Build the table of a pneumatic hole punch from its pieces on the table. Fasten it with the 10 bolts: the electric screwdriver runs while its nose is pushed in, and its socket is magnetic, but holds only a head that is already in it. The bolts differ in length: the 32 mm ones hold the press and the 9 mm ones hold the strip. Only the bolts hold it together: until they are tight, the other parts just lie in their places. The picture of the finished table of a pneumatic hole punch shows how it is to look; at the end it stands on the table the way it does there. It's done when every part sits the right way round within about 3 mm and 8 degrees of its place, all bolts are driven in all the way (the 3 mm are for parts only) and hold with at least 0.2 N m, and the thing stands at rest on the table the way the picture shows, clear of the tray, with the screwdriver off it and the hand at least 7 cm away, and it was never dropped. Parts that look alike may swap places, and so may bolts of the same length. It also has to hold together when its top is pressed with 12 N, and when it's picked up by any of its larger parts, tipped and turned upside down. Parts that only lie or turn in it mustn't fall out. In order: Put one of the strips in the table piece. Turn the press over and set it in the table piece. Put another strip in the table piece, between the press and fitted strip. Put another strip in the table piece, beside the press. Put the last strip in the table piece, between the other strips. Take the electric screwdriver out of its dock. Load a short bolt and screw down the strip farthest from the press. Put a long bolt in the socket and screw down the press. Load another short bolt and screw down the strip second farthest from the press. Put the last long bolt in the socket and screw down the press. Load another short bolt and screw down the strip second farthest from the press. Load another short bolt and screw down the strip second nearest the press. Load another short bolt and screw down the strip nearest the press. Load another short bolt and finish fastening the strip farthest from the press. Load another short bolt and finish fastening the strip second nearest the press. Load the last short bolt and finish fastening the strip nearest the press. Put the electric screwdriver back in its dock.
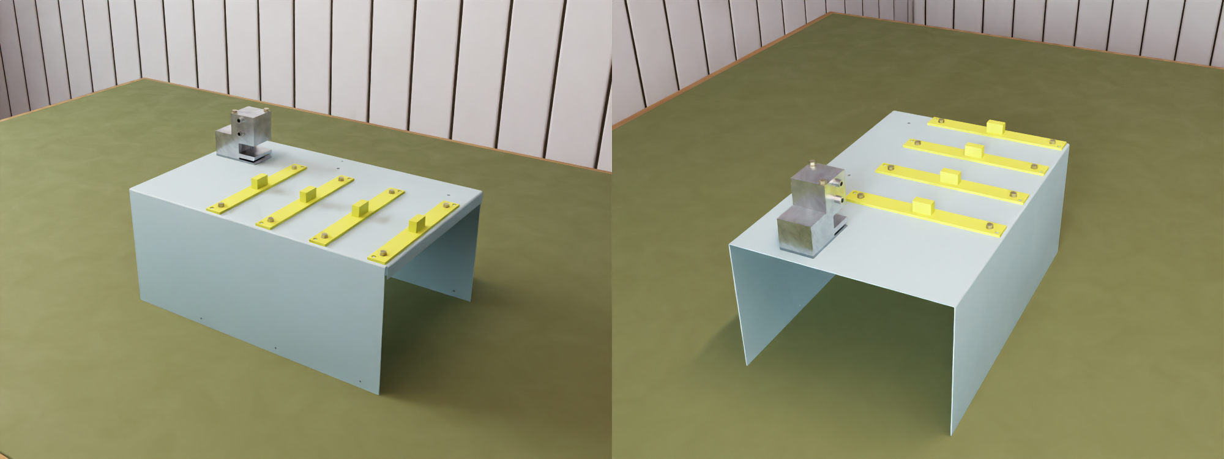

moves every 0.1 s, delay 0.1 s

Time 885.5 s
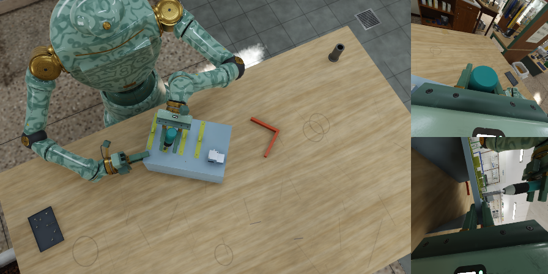C572 R445809337596499529499400500012e329817356 L467765327480538410403479513033e524785416

L497499501
hold
hold
hold
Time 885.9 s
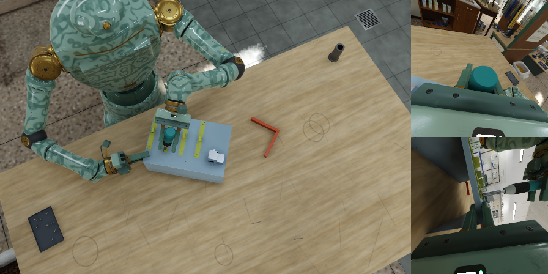C572 R445809337596499529499400500012e329817356 L466765328480537409403480513033e524785415

hold
hold
hold
hold
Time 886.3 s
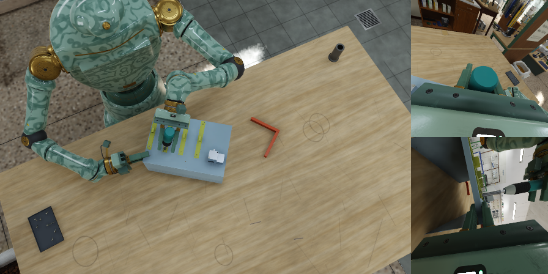C572 R445809337596499528499400500012e329817356 L466765328480538409403481513033e524784415

hold
hold
hold
hold
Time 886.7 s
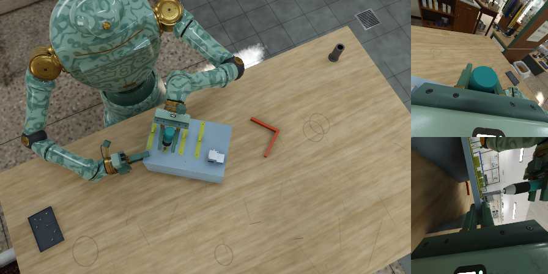C572 R445809337596499528499400500012e329817356 L466765328481538409403481513033e524784415

L502500499
L503500499500500502500
L505501499500500503500
L505501499500499503500
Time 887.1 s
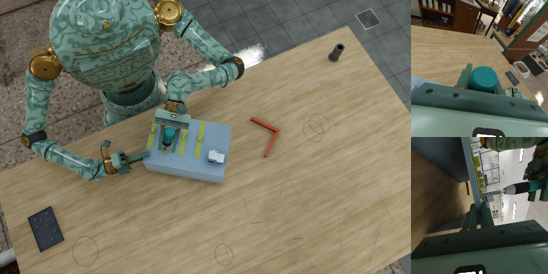C572 R445809337596499528499400500012e329817356 L467765328480537409403479513032e524785416

L505501499501500503500
L504501499501500503500
L504501499500500503500
hold
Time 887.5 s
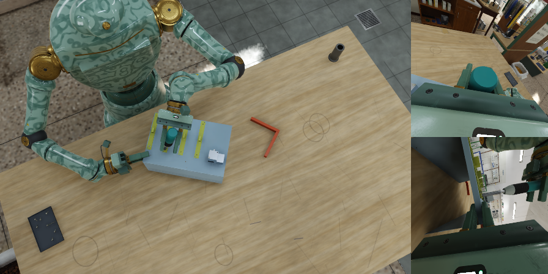C572 R445809337596499528499400500012e329817356 L468765327479538410403477512033e525785416

hold
hold
hold
hold
